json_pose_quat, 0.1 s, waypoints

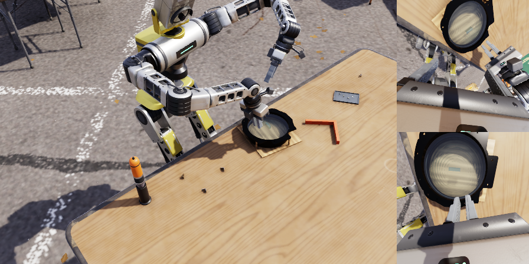R 458 29 112, 7 19 -98, 99 -9 6, 13. L 400 185 235, -10 -50 -86, 38 -82 43, 110. Base. Camera 1128 -946 1188, -53 50 -68, 74 67 -8
{"right": {"position": [0.458, 0.029, 0.112], "rotation": [0.045, -0.731, -0.675, -0.093], "gripper": 0.013}, "left": {"position": [0.400, 0.185, 0.235], "rotation": [0.246, 0.949, 0.173, -0.095], "gripper": 0.110}, "base": [0.000, 0.000, 0.000]}

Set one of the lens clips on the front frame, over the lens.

{"right": {"position": [0.457, -0.022, 0.110], "rotation": [0.029, -0.660, -0.747, -0.074]}, "left": {"position": [0.399, 0.185, 0.236]}}
